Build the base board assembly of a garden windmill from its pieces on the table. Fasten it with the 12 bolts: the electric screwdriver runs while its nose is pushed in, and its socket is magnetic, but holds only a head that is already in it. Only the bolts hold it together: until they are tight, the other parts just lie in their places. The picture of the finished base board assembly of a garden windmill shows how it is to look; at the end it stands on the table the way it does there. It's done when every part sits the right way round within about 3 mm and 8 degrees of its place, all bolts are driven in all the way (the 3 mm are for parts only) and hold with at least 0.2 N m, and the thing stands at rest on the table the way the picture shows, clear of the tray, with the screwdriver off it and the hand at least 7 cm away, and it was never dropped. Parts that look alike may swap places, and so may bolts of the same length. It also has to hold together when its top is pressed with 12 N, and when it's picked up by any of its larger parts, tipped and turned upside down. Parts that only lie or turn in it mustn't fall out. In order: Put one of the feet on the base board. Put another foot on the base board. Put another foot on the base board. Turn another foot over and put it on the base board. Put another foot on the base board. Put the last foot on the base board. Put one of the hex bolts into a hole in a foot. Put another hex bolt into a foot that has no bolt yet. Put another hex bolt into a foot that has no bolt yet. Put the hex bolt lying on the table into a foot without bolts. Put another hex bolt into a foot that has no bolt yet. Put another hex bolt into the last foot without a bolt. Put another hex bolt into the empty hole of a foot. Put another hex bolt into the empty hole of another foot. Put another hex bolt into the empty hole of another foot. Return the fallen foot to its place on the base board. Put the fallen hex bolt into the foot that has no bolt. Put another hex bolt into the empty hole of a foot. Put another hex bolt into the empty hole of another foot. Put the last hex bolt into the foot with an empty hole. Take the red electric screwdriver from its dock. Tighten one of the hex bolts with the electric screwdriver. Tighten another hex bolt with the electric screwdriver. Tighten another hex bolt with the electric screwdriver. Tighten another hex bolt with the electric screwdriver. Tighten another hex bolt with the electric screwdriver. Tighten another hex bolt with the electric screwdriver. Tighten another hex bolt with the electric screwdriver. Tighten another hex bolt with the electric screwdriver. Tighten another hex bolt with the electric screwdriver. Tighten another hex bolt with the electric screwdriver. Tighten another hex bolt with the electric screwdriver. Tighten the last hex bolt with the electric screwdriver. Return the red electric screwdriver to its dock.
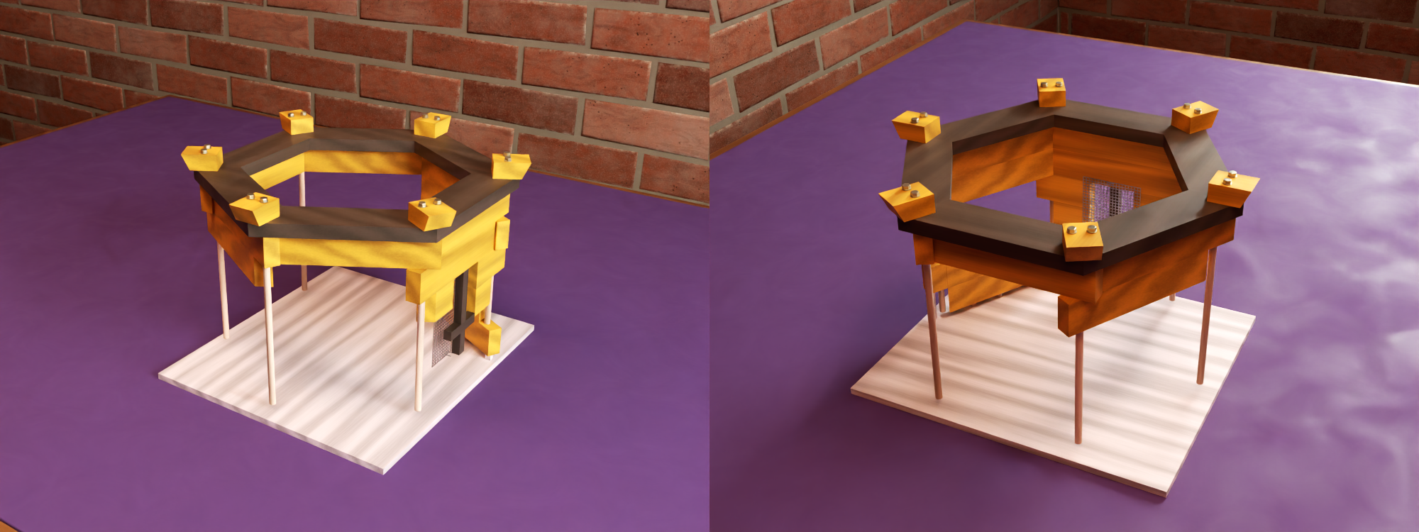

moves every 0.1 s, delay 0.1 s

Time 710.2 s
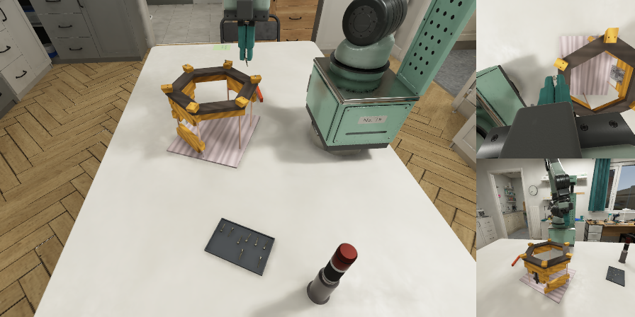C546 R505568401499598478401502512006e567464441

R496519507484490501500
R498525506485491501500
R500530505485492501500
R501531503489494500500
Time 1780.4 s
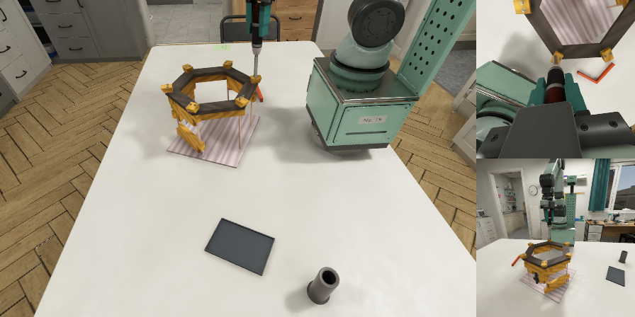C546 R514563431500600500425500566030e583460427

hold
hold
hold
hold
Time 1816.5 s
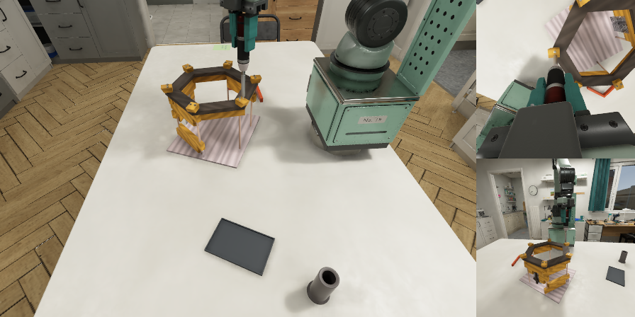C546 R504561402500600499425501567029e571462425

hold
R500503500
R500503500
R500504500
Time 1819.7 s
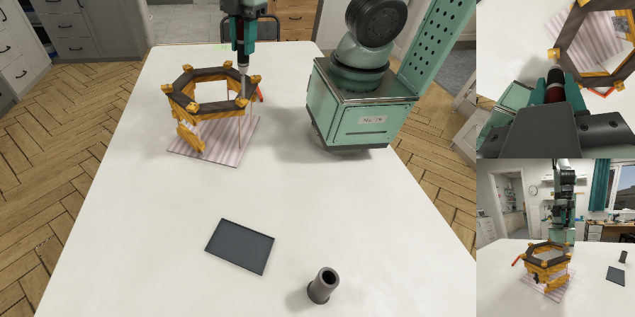C546 R504563402500600499425501566029e570462425

hold
R500504500
hold
R500504500
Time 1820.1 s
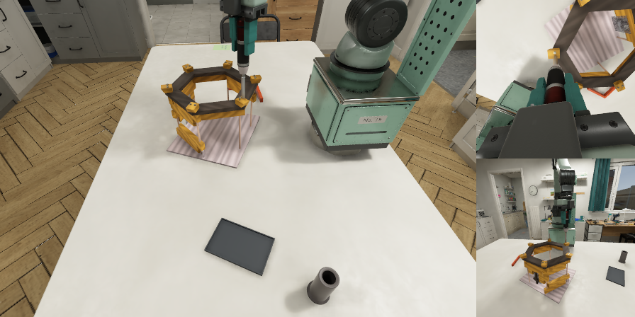C546 R504563402500600499425501566029e570462425

hold
R500504500
hold
R500504500
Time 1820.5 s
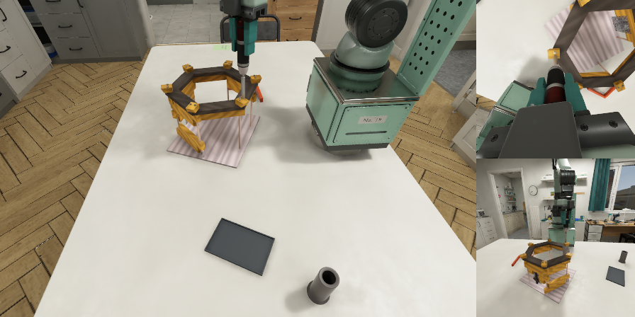C546 R504563402500600499425501566029e569462425

hold
R500504500
hold
R500504500
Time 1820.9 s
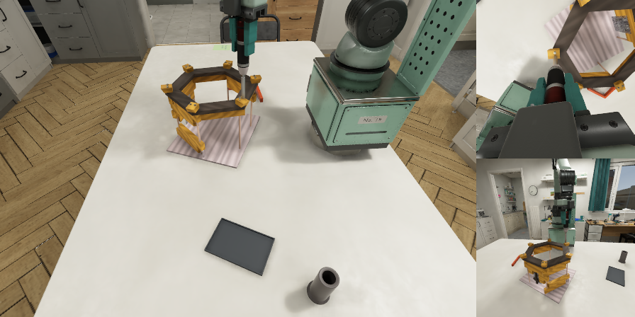C546 R504563402500600499425501566029e569462425

hold
R500504500
hold
hold
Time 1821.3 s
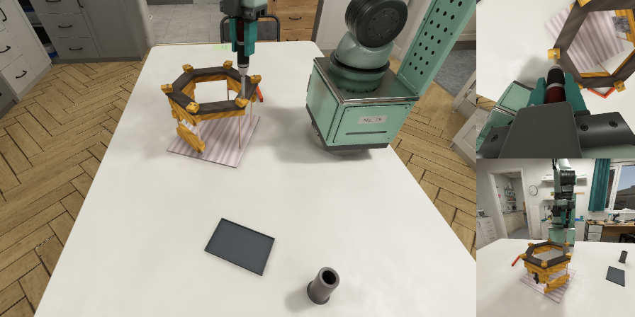C546 R504564402500600499425501566029e569462425

hold
hold
hold
Re500500496
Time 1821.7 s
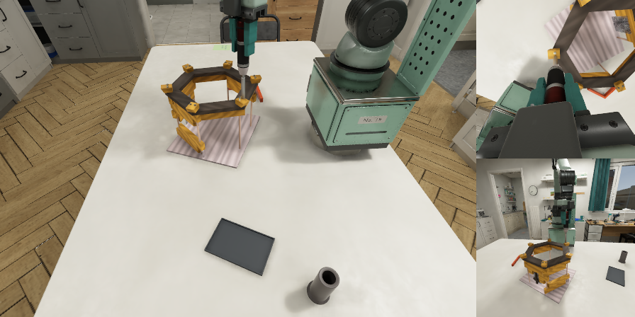C546 R504564402500600499425501567029e569462425

hold
hold
hold
hold
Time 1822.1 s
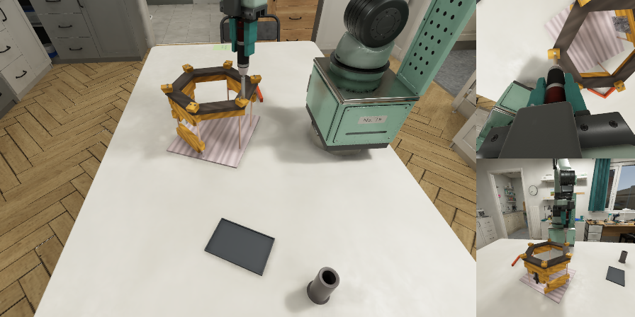C546 R504564402500600499425501567029e570462424

R500502500
R500500500
R501499500500499501500
R501499500500497501500
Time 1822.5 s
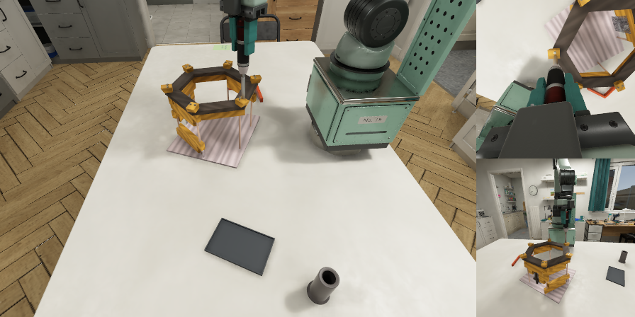C546 R504563402500600499425501566029e570462424

R500499500500497500500
R500498500500498500500
R500497500500498500500
R500496500
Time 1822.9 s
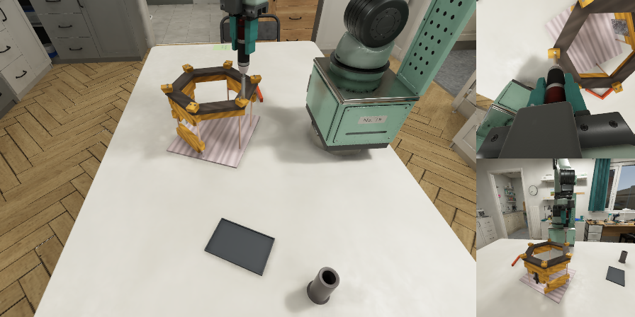C546 R504562402500600499423500563029e571462424

R500496500
hold
hold
R500499500
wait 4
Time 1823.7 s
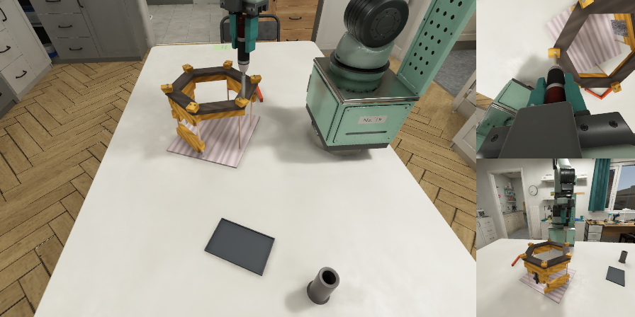C546 R504562402500600499422501563029e571462424

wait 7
R500498500
R500494500
R499491499
R496492497500503500500
R494495495500505500500
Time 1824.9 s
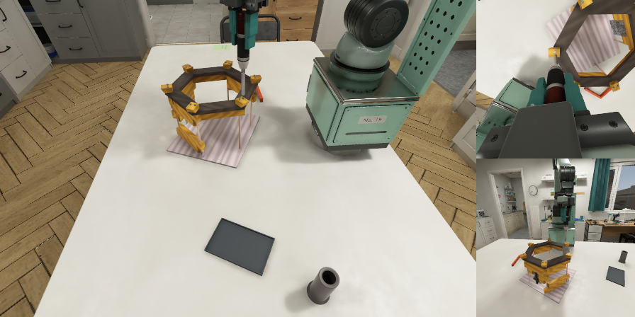C546 R504559402500600499423500563029e572462424

R494499495
R496502496
R498501498
hold
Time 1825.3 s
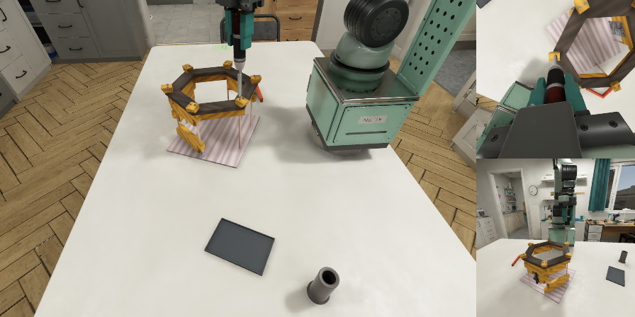C546 R501559400500600499425501566029e570462423

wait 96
R500500500
R501502500
R501502500
R500501500
